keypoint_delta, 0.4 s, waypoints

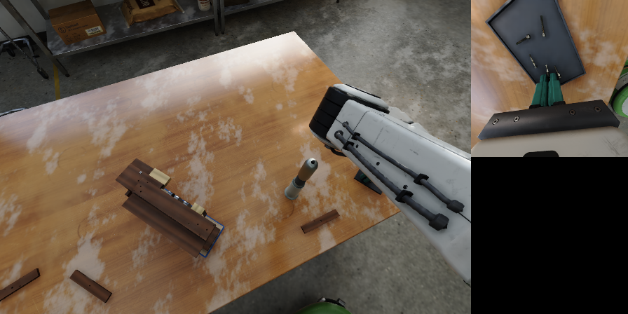R 455 699 295, 1 100 0, 52 0 -85, 6. Base. Head -24 62. Camera 716, 0 88 47, 100 0 0

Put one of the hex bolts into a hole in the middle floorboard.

R432384500475497457482497479
